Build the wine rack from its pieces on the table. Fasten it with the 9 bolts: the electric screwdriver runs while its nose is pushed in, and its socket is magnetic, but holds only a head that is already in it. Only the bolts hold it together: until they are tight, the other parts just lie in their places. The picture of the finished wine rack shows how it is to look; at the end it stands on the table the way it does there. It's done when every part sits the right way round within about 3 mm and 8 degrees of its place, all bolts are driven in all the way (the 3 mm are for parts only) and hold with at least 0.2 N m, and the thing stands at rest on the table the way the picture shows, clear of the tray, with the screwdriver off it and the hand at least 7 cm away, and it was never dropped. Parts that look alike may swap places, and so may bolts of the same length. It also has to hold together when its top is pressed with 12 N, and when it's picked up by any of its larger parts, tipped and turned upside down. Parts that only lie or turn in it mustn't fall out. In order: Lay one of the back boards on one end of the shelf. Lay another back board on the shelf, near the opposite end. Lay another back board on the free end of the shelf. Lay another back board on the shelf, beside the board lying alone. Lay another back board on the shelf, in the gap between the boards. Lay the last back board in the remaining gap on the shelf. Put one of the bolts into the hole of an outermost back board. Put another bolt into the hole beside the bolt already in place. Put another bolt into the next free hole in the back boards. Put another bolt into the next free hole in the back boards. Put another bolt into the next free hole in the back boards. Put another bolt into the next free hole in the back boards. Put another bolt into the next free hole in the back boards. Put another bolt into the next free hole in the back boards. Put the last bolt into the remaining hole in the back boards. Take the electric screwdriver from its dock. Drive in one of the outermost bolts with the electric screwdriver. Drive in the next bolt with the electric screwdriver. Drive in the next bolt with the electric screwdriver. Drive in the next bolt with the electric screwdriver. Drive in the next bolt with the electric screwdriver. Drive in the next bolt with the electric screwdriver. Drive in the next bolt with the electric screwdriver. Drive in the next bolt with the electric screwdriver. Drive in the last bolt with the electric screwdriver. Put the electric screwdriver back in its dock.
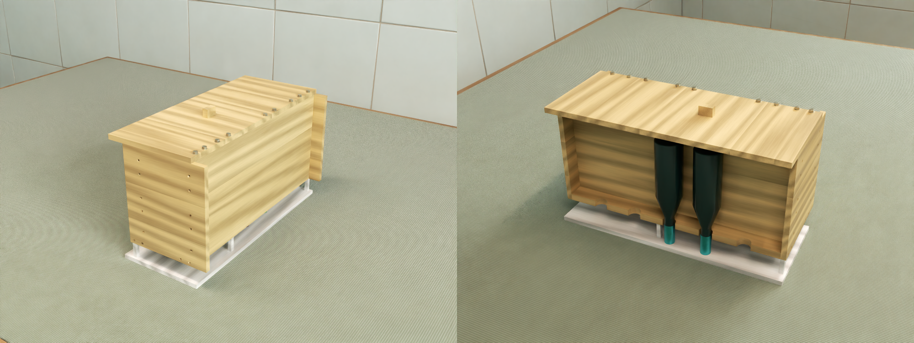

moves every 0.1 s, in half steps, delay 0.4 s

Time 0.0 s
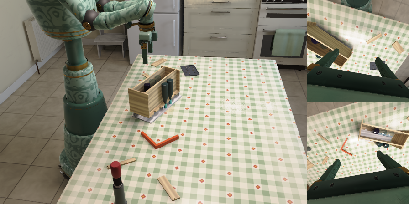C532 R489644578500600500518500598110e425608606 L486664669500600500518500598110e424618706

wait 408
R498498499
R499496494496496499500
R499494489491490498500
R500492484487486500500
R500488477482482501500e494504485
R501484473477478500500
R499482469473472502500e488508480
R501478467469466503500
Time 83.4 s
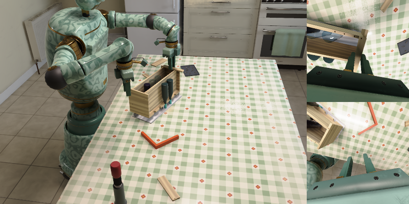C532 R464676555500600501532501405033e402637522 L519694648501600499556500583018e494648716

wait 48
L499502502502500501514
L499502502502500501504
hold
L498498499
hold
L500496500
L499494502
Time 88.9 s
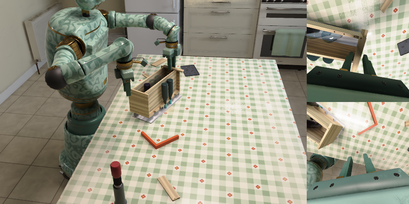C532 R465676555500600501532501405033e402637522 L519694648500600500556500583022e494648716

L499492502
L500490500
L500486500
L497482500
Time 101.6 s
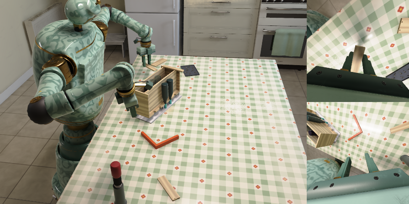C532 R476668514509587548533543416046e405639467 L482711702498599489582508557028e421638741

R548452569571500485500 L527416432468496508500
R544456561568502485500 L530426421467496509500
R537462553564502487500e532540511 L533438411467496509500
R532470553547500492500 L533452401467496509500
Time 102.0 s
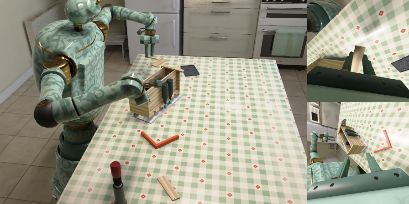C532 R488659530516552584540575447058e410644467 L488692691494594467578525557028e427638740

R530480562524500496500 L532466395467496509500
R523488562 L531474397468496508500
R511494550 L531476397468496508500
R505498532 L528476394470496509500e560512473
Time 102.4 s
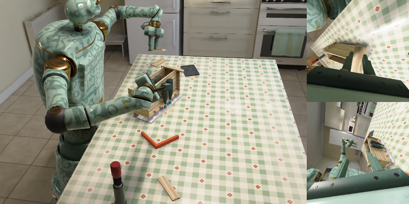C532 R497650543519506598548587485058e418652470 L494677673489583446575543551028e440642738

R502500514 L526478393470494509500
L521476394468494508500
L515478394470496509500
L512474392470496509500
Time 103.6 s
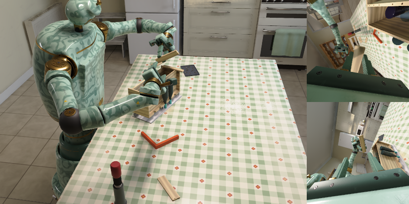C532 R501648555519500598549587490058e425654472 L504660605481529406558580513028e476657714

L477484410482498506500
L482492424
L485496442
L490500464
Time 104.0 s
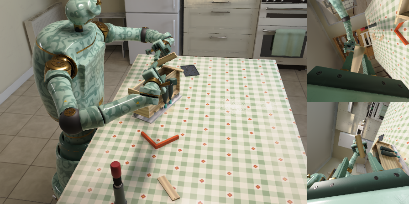C532 R501648555519500598549587490058e425654472 L499655583481505402551586495028e482669700

hold
hold
hold
hold
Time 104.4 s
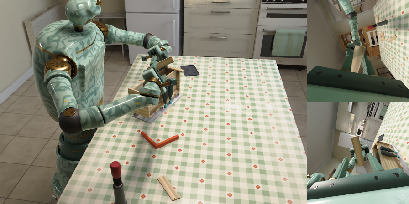C532 R501648555519500598549587491058e425654472 L495653568481500402549586490028e487669690

hold
hold
hold
hold
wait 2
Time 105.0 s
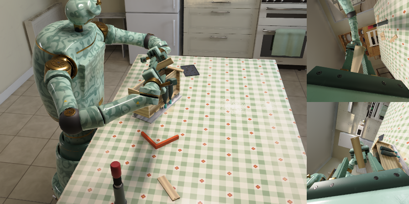C532 R501648555519500598549587491058e425654472 L495654567481500402549586491028e487669690

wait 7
R500500510500500500491
R504500527
R506502538500500500493
R506502541
R504500534
R503498528
R502500520
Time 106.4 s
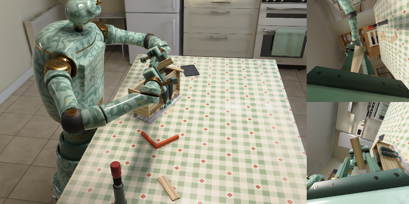C532 R502648560519500598549587491042e428655474 L495654567481500402549586491028e487669690

hold
hold
R498498499500500500484 L498498499
hold
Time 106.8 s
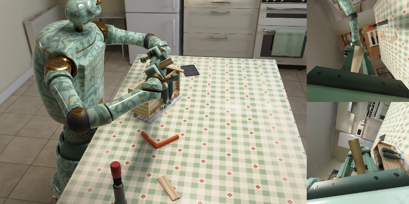C532 R504648566519500598549587491042e431655476 L495654567481500402549586491028e487669690

hold
R499500502500500500497
hold
hold
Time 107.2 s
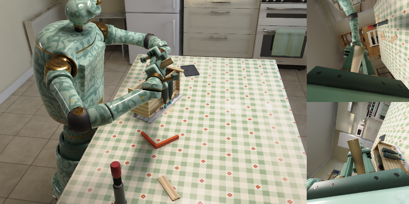C532 R504648566519500598549587491027e431655476 L495654567481500402549587491028e487669690

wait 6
L497498500498500499515
hold
hold
L500500500
hold
hold
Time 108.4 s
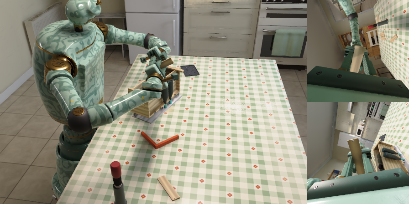C532 R504649566519500598549587491027e431655476 L495654567482500402550586490043e487669690

hold
L499500504
L501498508
R497498498 L502498514e497494513
R498498493 L503498522
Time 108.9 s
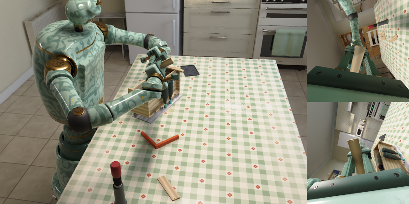C532 R504648566519500598549587491027e431655476 L495654567481500402550586490043e487669690

R496498489 L504498534
R495498483 L506498543
R493498477 L506502551506500499500
R494500469 L502508552517502498500
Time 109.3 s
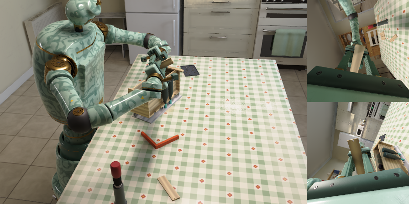C532 R503648566519500598548587491027e431655475 L495653570482500402550586490043e486669692

R492502478497498495500 L498516563529502495500
R491506498487496487500 L499524581539500493500
R491512518477492477500 L501528598545500492500
R486520530469490468500e518474507 L502528607547502492500e461428561
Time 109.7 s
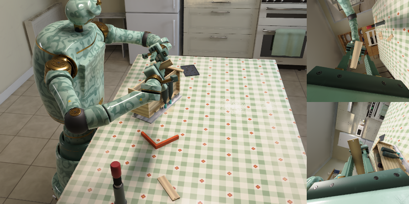C532 R502648561519500598548587490027e428655474 L497654581481505402550586495043e483667701

R484526536462488462500 L502526607549502490500
R483528537454486455500 L501526608549500490500
R484530539452484451500 L501526611550500492500
R484530539452484451500 L502526609550502492500
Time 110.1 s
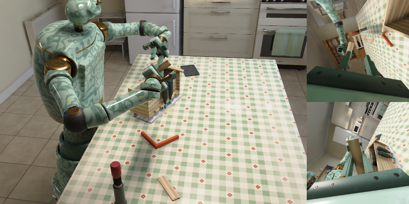C532 R500652563515513598562576481027e429652474 L497660600483536408555581521043e476652715

R484530539452480454500 L502526609550502492500
R483528537454472458500 L501524611550500492500
R481526536455464464500 L501522614550500492500
R481526536453462465500 L503522612550500492500
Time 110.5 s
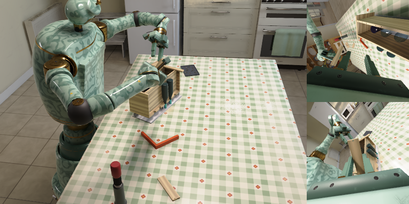C532 R497658572514541590586540468027e434644476 L498666624486567427561564547043e467643724

R481528536453460465500e547442547 L504522613550500492500
R483528535455460467500 L504520613550502492500
R483526535455458469500 L502518607547502492500
R483524535456454472500 L501516595543500494500
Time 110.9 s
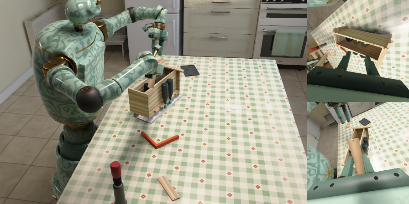C532 R494665580509567574599504484027e443635483 L499671648492589455564539566043e460640729

R481524533458450479500 L502512578535500495500
R482524532459448488500 L502508555527500496500
R482524532458446492500 L502504532517500498500
R483524530458444492500
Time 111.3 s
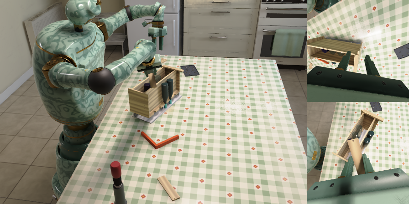C532 R490671588506586550596481520027e453623496 L500675671498599487566511574043e455639732

R484522526461446492500
R487520520463450491500 L498500499
R490530515472462493500
R492548517485480496500
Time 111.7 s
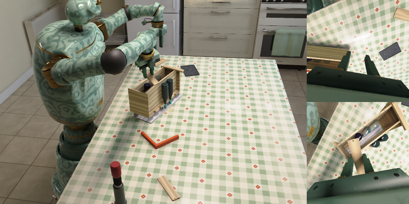C532 R487677594499598521578487562027e462614516 L500676679500600499566500575043e454639732

R494552513496494499500
R498546506
R499528502
hold
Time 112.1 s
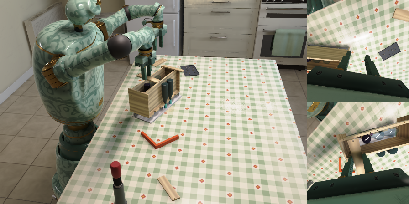C532 R485684599500600501557499582027e465611531 L500676679500600500566500575043e454639732

R497502500
hold
hold
R500498500
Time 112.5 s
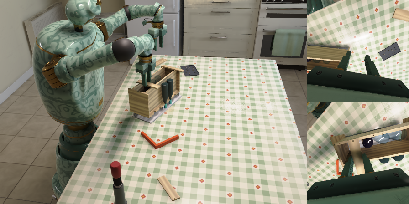C532 R485691599500600500557500582027e467615532 L500676679500600500566500575043e454639732

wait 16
R500504500500498500500
R502510501
R502512501
R502508501
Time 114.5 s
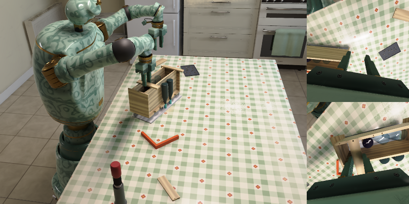C532 R485691599500600501557500582027e467615532 L500676679500600500566500575043e454639732

R500506500
R500506500
hold
hold
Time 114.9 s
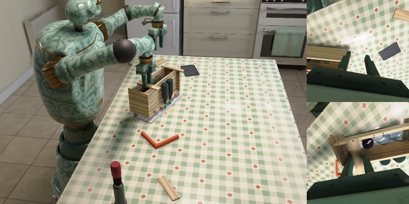C532 R485693600500600501556500583027e468616533 L500676679500600500566500575043e454639732

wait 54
R500500500500500500504
hold
hold
hold
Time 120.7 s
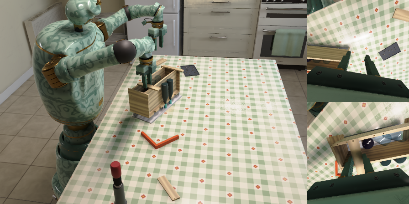C532 R485694600500600501556500583027e468617533 L500676679500600500566500575043e454639732

hold
R498498499
R498496499
R498494499
R500490500
R500486500
R500482500
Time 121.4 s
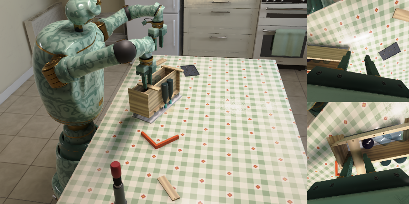C532 R485694600500600501556500583031e468616533 L500676679500600500566500575043e454639732

R498478499
R498476499500500500527
R501472493
R502470484500504500510
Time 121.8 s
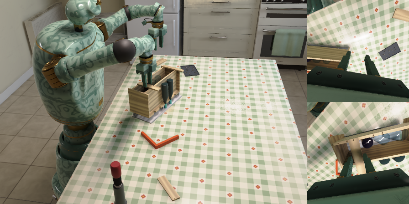C532 R485691600500600501556500583031e467615533 L500676679500600500566500575043e454639732

R507476457500506500500
R511486429500508500500
R514494412500510500500
R515498404497512500500
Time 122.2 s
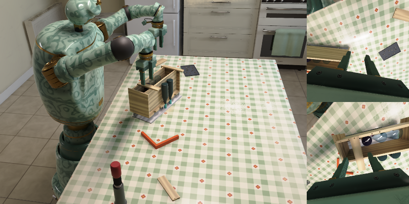C532 R486685598500600501557500582062e465612531 L500676679500600500566500575043e454639732

R515498404497510500500
R515498404500510500500e462494432
R516502403500510500500
R516506403499510502500
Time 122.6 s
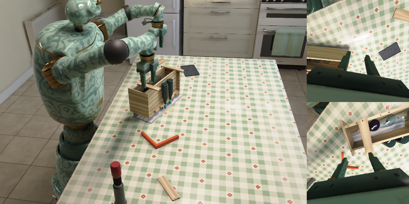C532 R488683580500600501563500578062e460611516 L500676679500600500566500575043e454639732

R515514404497510500500
R515520404498510499500
R515528407498510499500
R516534410499510502500
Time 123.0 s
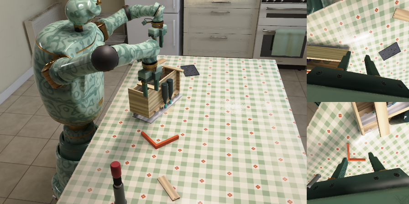C532 R492684559500600501569500573062e452611501 L500676679500600500566500575043e454639732

R514540412499510502500
R516542413498510499500
R516542413498510499500
R516544413498510499500
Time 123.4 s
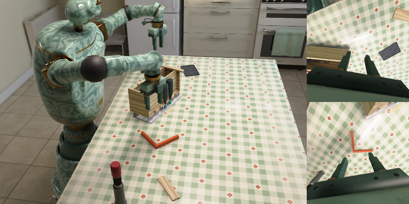C532 R495690539500600501574500567062e445616490 L500676679500600500566500575043e454639732

R515544414498510499500
R513544413500510500500
R513542413500510500500e483538479
R513542413498510499500
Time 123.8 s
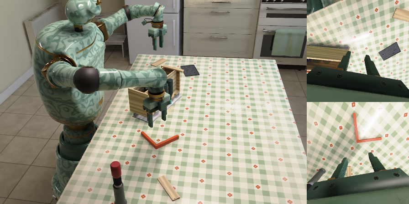C532 R498699520500600500579500562062e440622483 L500676679500600500566500575043e454639732

R513542413498510499500
R513544413498510499500
R515542414498510499500
R513542416498510499500
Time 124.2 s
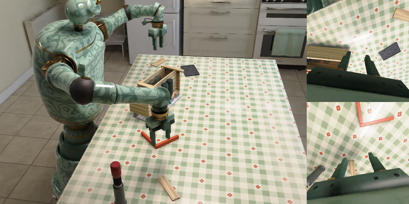C532 R501709501500600501583500556062e436630479 L500676679500600500566500575043e454638732

R513538423498508499500
R512532433498508499500
R512524450
R507516465500504500500
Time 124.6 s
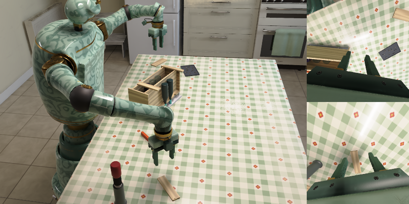C532 R504719482500600500587500549062e437637478 L500676679500600500566500575043e454638732

R504508483
hold
R500498500
R500498500
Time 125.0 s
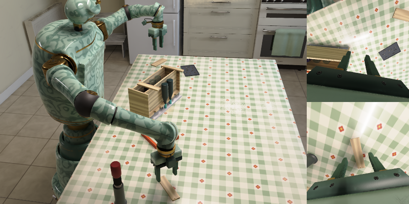C532 R505725470499600500589500545062e440642480 L500676679500600500566500575043e454638732

hold
hold
hold
hold
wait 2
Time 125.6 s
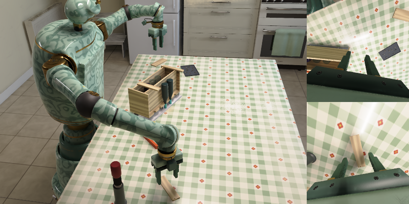C532 R506725469500600500589500545062e440642480 L500676679500600500566500575043e454638732

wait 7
R500500500498500499491
R499512502
R496528505500500500492
R498536506
R501536506
R499532504
R499526502500500497500
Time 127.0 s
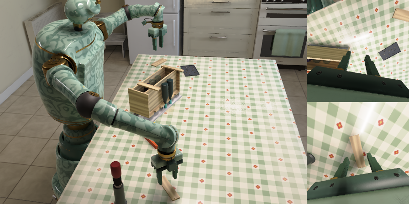C532 R505728470500600500589500545047e440644481 L500676679500600500566500575043e454638732

R497516500
R497506500
hold
R500498500500500500483
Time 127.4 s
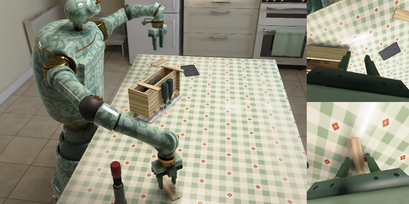C532 R506735470500600500589500545047e441648482 L500676679500600500566500575043e454638732

hold
R500500500500500500496
hold
hold
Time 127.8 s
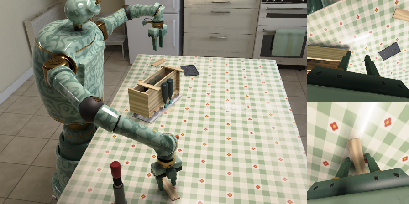C532 R505736470501600500589499545032e441649482 L500676679500600500566500575043e454638732

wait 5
R497496500
R497478500
R500454503500502500500
R498440519500516500500
R490436538500534500500
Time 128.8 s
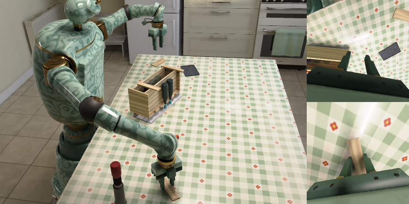C532 R505736471501600500589499545032e441648482 L500676679500600500566500575043e454638732

R485442560502548501500
R481448575502558501500
R478452585502560501500
R477452589502560501500
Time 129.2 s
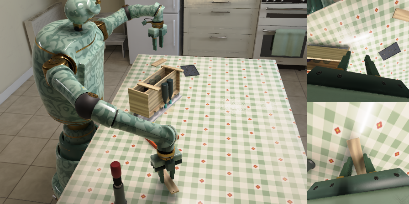C532 R505725475501600499594499533032e438641479 L500676679500600500566500575043e454638732

R479452591502558501500e500468503
R480452592502556501500 Le499500502
R480452592502558501500
R479450591500558500500
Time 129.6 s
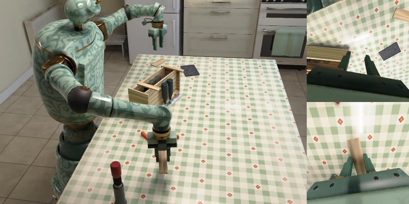C532 R501714492501600499600499490032e434634477 L500676679500600500566500575043e454638732

R479454588500558500500
R483452589502558501500
R482452590502556501500
R479452591502556501500
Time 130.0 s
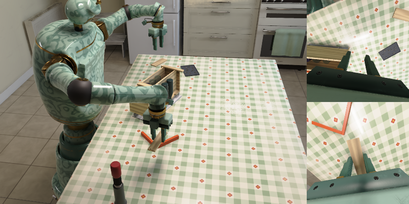C532 R497703512501600499586499449032e436627479 L500676679500600500566500575043e454638732

R479452591501556498500
R479454591501558498500
R480458586502556501500
R481466582502550501500
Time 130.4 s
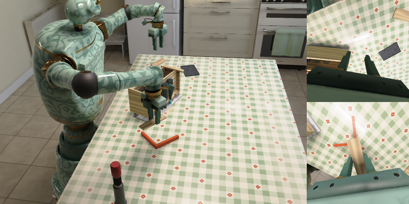C532 R493693531500600499557500418032e441622484 L500676679500600500566500575043e454638732

R482480583502544501500
R481494587500544500500
R480498592500550500500
R479498593501558498500
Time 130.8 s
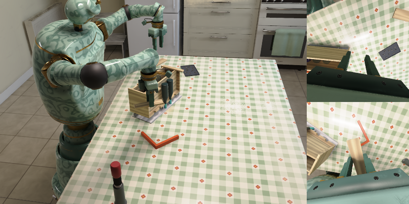C532 R489684550500600500520500402032e448618492 L500676679500600500566500575043e454638732

R479500591503562500500
R480502586503560500500
R483510573502550501500
R487518558500538500500
